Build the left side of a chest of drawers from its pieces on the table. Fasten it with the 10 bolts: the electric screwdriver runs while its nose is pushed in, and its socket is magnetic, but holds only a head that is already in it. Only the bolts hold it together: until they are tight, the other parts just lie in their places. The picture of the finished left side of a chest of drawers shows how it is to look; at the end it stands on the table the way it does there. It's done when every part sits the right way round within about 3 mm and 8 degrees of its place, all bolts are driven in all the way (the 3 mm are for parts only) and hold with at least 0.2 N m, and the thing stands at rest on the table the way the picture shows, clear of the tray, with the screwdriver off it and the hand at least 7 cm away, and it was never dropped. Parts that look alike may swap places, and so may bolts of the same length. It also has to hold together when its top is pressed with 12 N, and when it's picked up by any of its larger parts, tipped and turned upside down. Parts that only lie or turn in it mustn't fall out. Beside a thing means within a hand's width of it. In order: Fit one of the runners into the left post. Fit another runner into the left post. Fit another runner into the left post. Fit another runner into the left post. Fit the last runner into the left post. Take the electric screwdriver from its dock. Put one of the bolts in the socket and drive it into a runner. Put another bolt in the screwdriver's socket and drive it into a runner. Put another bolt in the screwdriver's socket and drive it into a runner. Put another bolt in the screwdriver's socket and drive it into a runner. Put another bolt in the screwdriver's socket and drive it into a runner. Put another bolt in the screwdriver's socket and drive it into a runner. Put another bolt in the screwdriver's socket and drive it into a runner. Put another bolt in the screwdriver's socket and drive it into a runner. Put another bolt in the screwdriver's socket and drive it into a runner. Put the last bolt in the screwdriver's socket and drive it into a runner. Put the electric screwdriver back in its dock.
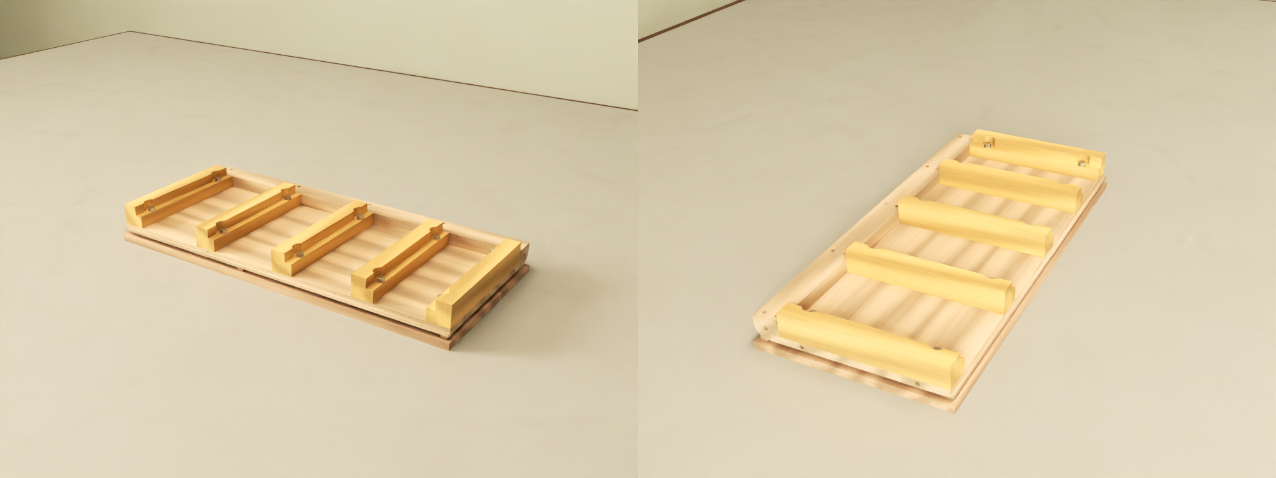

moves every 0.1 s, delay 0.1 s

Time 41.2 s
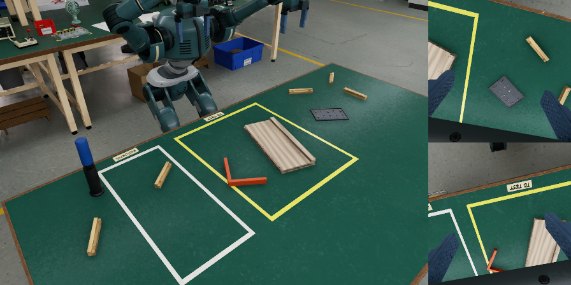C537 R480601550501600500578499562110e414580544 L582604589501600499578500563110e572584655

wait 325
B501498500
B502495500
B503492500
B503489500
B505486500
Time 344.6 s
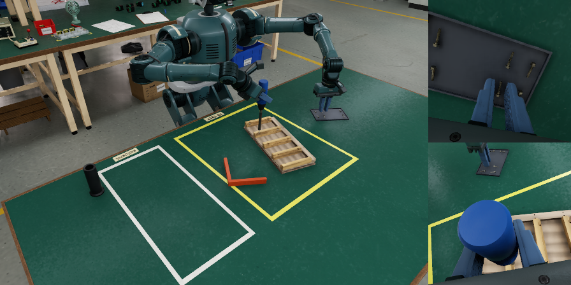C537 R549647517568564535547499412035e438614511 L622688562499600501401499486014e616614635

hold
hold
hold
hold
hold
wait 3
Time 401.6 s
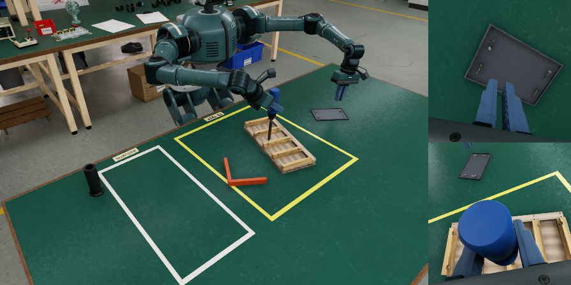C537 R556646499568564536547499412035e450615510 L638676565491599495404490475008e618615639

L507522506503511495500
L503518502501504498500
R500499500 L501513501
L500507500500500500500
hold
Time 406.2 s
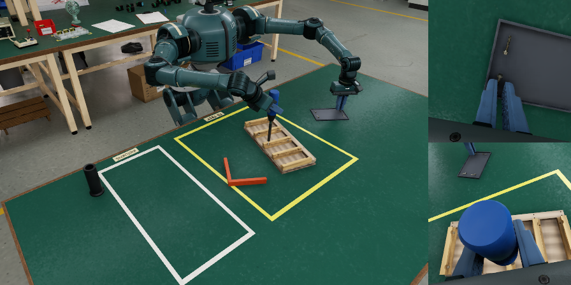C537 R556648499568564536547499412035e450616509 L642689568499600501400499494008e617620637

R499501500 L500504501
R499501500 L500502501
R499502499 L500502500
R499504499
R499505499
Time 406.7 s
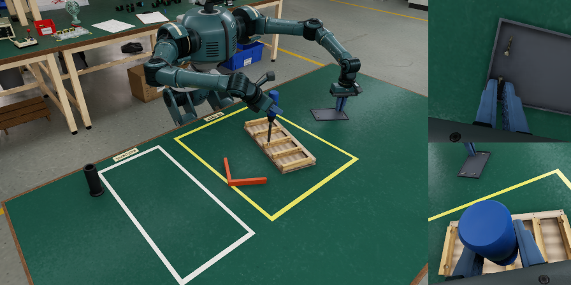C537 R556649499569563536547499412035e450616509 L642691568499600501400499494008e617620637

R500506499
R500506500
R500506500
hold
hold
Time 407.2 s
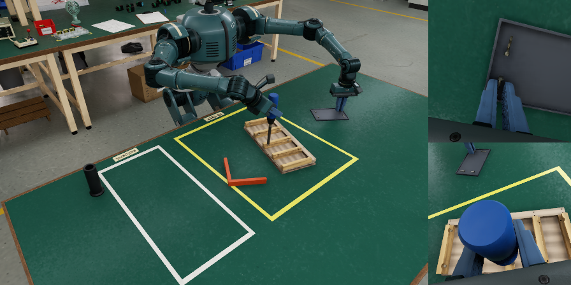C537 R556651499568564536547499412035e450617509 L642691568499600501400500494008e617620637

R500499500
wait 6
L499501500500500500492
R500500500
R500502500
R500505500
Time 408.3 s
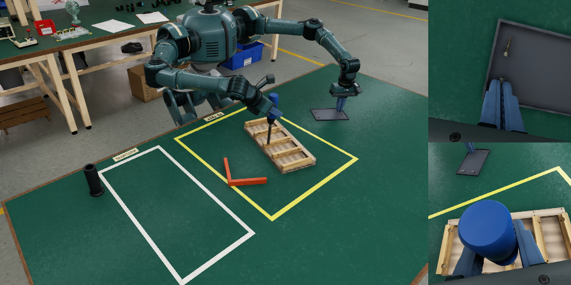C537 R556651499568564536547499412035e450617509 L642691568500600501400500494002e617620637

R500505500
R500507500
R500508500
hold
hold
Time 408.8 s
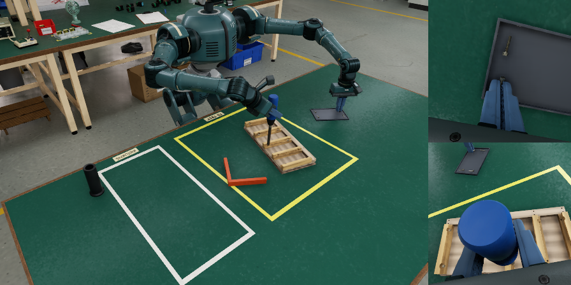C537 R556652499569564535547499412035e450618509 L642691568500600501400500494002e617620637

hold
L501499500
L501496501
L500489500
L499482499
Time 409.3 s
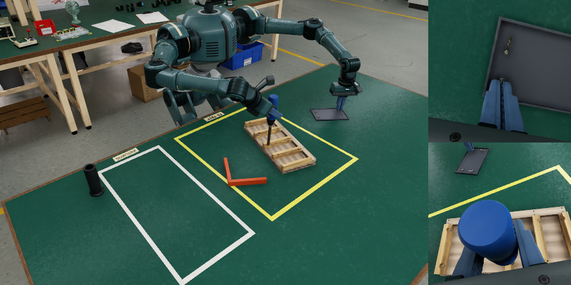C537 R556652499569564535547499412035e450618509 L642689568500600501400500494002e617619638

R501506500 L494477496498503502500
L487475490494506506500
L477474483489510510500
R500506501 L467476477484515513500
L460478472480518514500
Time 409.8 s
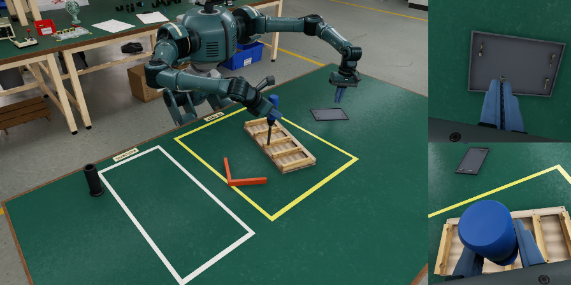C537 R556652499568564535547499412035e450618509 L632675561485598486402486511002e618617641

L457481469477519514500
R501506500 L455483468475519514500
L455484469473518513500
L455485469472517512500e500519504
R500506500e500502500 L454486469471515510500
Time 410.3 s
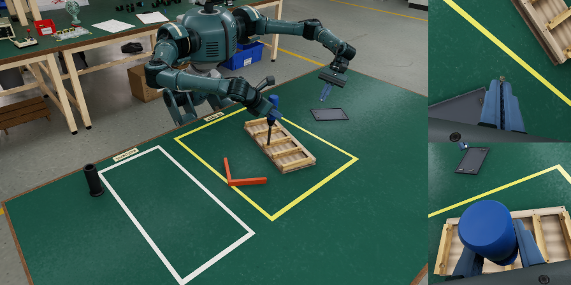C537 R556653499568564535547499412035e450619509 L607665546452575455418480553002e619625644

R500506500 L457488470471513509500
L462490473473510508500
L472494479479507506500
L482496487486505503500
L492498493493502502500
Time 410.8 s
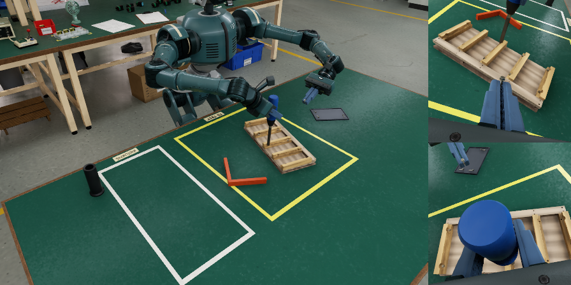C537 R556653499568564535547499412035e450618509 L589660534435545439431498572002e617637642

L497500497497500501500
R500506500
hold
hold
hold
